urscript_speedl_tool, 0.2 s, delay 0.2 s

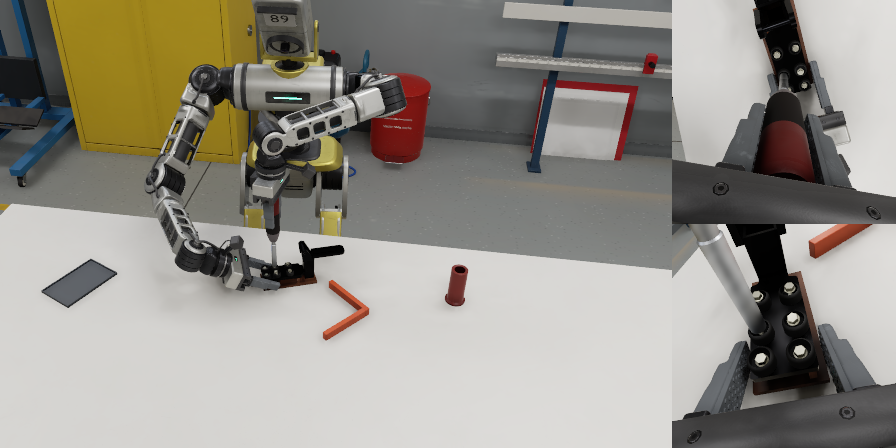R -133 1038 1205, 86 47 21, 24 0 -97, 58. L -126 873 1220, 0 100 0, -28 0 -96, 33. Base. Camera 1055, 1 59 81, 100 -2 0

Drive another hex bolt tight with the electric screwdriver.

speedl(in_tool([0.000, 0.000, 0.000, 0.00, 0.00, 0.00]), a=5) # right
rq_move(151) # right
speedl(in_tool([0.000, 0.000, 0.005, 0.00, 0.00, 0.00]), a=5) # left
rq_move(232) # left
set_base([0.000, 0.000, 0.00])
